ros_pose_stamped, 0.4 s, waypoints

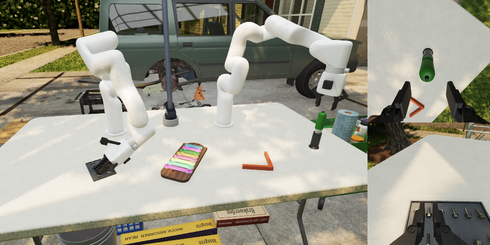R 459 -355 789, 38 -81 -45, -91 -42 0, 13. L 425 694 999, 0 0 -100, 87 50 0, 60. Camera 1308 -144 1360, -90 16 -41, 17 99 0
right_pose: {position: {x: 0.4587, y: -0.3547, z: 0.7892}, orientation: {x: 0.718, y: -0.457, z: 0.442, w: 0.282}}
right_gripper: {position: 0.0134}
left_pose: {position: {x: 0.4245, y: 0.6943, z: 0.9991}, orientation: {x: -0.502, y: -0.865, z: -0.001, w: 0.000}}
left_gripper: {position: 0.0598}

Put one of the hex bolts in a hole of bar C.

right_pose: {position: {x: 0.4584, y: -0.3545, z: 0.7892}, orientation: {x: 0.718, y: -0.457, z: 0.442, w: 0.282}}
right_gripper: {position: 0.0000}
left_pose: {position: {x: 0.4244, y: 0.6944, z: 0.9991}, orientation: {x: -0.502, y: -0.865, z: 0.000, w: 0.000}}
